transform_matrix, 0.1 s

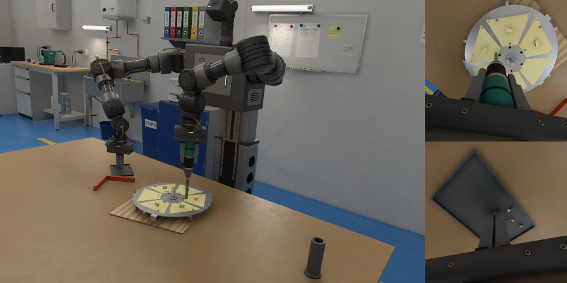R 398 -307 775, -1 0 -100, 52 -85 0, 2. L 465 178 956, 1 0 -100, 70 -71 0, 36. Base. Camera 1362 953 1353, -77 -58 -26, -61 79 7
right matrix: 0.854 0.521 -0.007 0.398 0.521 -0.854 -0.003 -0.307 -0.007 -0.001 -1.000 0.775; gripper: 0.002
left matrix: 0.709 0.705 0.005 0.465 0.705 -0.709 0.004 0.178 0.007 0.001 -1.000 0.956; gripper: 0.036
base: 0.000 0.000 0.000

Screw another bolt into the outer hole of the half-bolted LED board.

right matrix: 0.854 0.520 -0.007 0.398 0.520 -0.854 -0.003 -0.306 -0.008 -0.001 -1.000 0.789; gripper: 0.000
left matrix: 0.709 0.705 0.006 0.464 0.705 -0.709 0.000 0.178 0.004 0.004 -1.000 0.961; gripper: 0.000
